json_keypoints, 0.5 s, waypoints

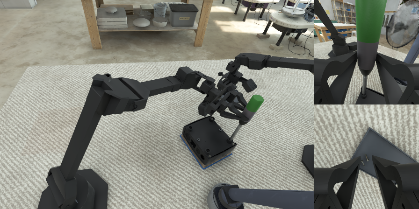R 470 -177 40, 7 4 -100, 57 -82 1, 22. L 182 -79 221, -76 -63 -14, -64 77 0, 32. Camera -121 261 625, 67 -13 -73, -14 -99 5
{"right": {"points": [462.3, -182.0, 159.7, 458.4, -159.9, 39.9, 482.3, -194.6, 40.2]}, "left": {"points": [273.4, -3.1, 237.7, 165.6, -59.2, 220.7, 198.6, -98.9, 220.6]}}

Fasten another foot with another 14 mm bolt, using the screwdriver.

{"right": {"points": [462.4, -182.0, 159.7, 458.4, -159.9, 39.9, 482.3, -194.6, 40.1]}, "left": {"points": [275.2, -5.1, 236.5, 168.6, -62.6, 219.8, 198.6, -98.9, 219.6]}}
